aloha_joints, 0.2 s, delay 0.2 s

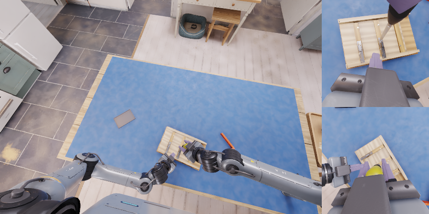R joints 51 58 -103 130 -22 -41 67, 288 -109 197, 28 42 -87, 84 -54 1, 37. L joints 11 20 -98 100 44 -55 24, 222 -64 83, 49 -31 -82, -53 -85 0, 0. Torso joints 743. Base. Camera 215 12 930, 35 8 -93, 21 -98 0
[0.184, 0.347, -1.708, 1.744, 0.776, -0.960, 0.418, 0.00, 0.889, 1.016, -1.805, 2.277, -0.382, -0.710, 1.175, 0.39, 0.743, 0.000, 0.000, 0.000]

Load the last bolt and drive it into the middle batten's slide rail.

[0.184, 0.347, -1.707, 1.744, 0.775, -0.960, 0.419, 0.00, 0.879, 1.007, -1.806, 2.260, -0.363, -0.708, 1.159, 0.00, 0.743, 0.000, 0.000, 0.000]
